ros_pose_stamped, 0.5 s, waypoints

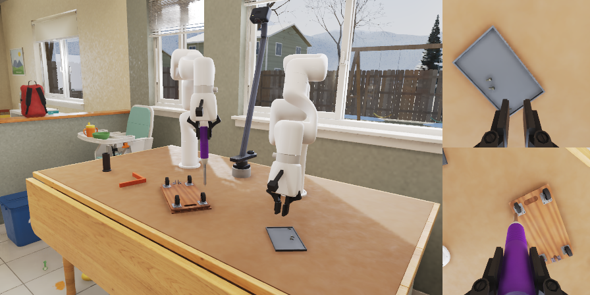R 429 123 296, 6 8 -100, 54 -84 -3, 31. L 436 478 95, 14 1 -99, 8 -100 0, 17. Camera 1305 929 500, -76 -62 -21, -64 77 2
right_pose: {position: {x: 0.4292, y: 0.1227, z: 0.2962}, orientation: {x: -0.958, y: -0.283, z: -0.039, w: 0.029}}
right_gripper: {position: 0.0310}
left_pose: {position: {x: 0.4362, y: 0.4776, z: 0.0946}, orientation: {x: -0.997, y: -0.039, z: -0.072, w: 0.001}}
left_gripper: {position: 0.0170}

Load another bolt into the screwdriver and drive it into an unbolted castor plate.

right_pose: {position: {x: 0.4224, y: 0.1221, z: 0.2536}, orientation: {x: -0.976, y: -0.217, z: -0.007, w: -0.001}}
right_gripper: {position: 0.0000}
left_pose: {position: {x: 0.4468, y: 0.5269, z: 0.0617}, orientation: {x: -0.978, y: -0.210, z: -0.003, w: 0.000}}
